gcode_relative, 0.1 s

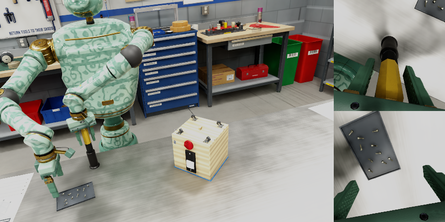R 548 -226 115, 0 0 -100, 100 0 0, 105. L 344 -118 150, -1 0 -100, 28 -96 0, 48. Base. Camera 1318 51 730, -87 19 -46, 26 96 -9

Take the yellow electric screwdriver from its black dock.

G4 P0
